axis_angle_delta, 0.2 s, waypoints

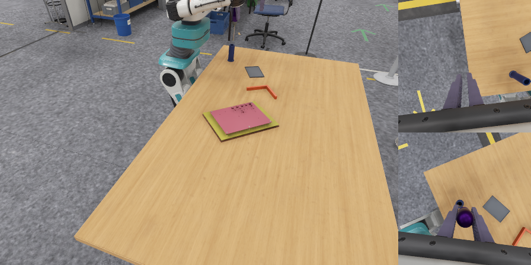R 283 150 302, 14 22 -97, 85 -53 0, 32. L 399 447 288, 0 0 -100, 0 -100 0, 13. Base. Camera 647 -1538 783, -26 72 -64, 94 34 0

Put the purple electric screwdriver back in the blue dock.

right position: -1.0 2.1 -1.7; rotation: 0.24 0.02 0.97 2.1; gripper: 0.0
left position: 0.0 0.8 0.0; rotation: -0.60 -0.78 0.17 0.4
base: 0.0 0.0 0.0
